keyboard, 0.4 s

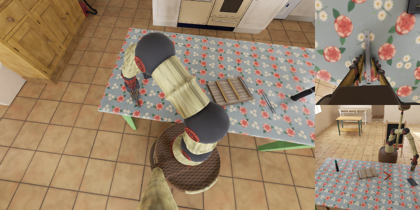R -170 855 460, -1 100 1, 94 1 35, 27. Base. Camera 1636, 0 91 40, 100 0 0

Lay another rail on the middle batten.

> x27
